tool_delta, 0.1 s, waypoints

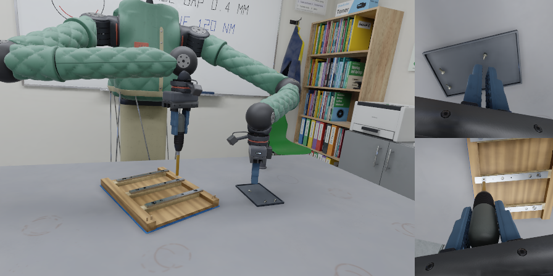R -76 167 786, 0 100 -1, -65 -1 -76, 31. L 178 313 782, 3 100 1, 12 -1 99, 7. Camera 362, 2 23 97, 100 -7 0

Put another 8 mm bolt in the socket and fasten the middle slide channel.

R503501500501499499469 L500500500500500500501
